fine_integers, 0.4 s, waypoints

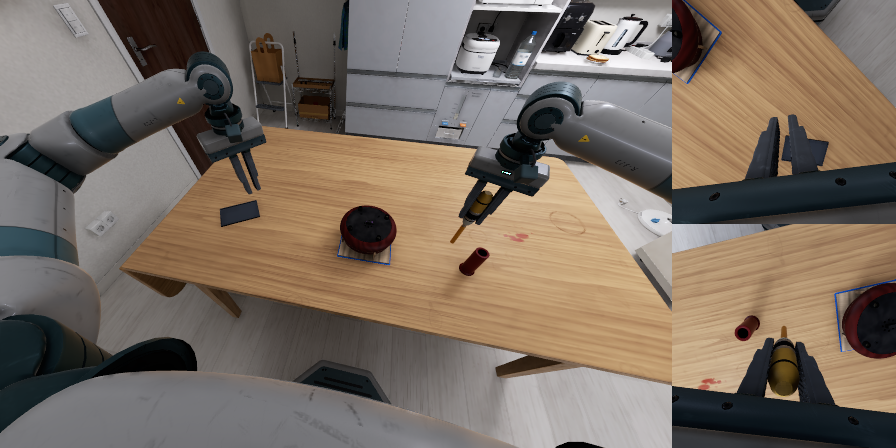R 562 -245 1014, 1 0 -100, 34 94 1, 29. L 536 332 1029, 0 0 -100, -76 65 0, 13. Base. Camera 131 15 1441, 61 13 -78, 20 -98 0
56230,-24487,101392,5470,30808,87,2944,53630,33190,102936,-13222,28488,-65,1349,0,0,0

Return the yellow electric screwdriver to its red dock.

56179,-34348,101550,5488,30811,16,1943,53587,33150,102886,-13224,28493,-67,1349,4,-1,-4
